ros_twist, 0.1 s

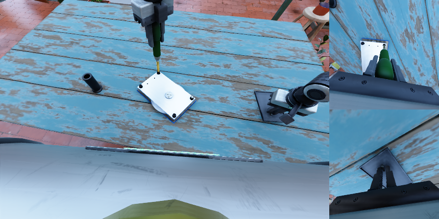R 348 -429 778, 15 -18 -97, 41 91 -10, 11. L 505 63 957, -1 -2 -100, 68 -73 1, 34. Base. Head 4 64. Camera 101 4 1234, 44 3 -90, 7 -100 0

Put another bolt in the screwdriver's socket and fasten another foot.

right_twist: {linear: {x: 0.000, y: 0.000, z: 0.000}, angular: {x: 0.00, y: 0.00, z: 0.00}}
right_gripper: {position: 0.000}
left_twist: {linear: {x: 0.000, y: 0.000, z: 0.000}, angular: {x: 0.00, y: 0.00, z: 0.00}}
left_gripper: {position: 0.000}
cmd_vel: {linear: {x: 0.000, y: 0.000}, angular: {z: 0.00}}
head: {pan: 0.00, tilt: 0.00}
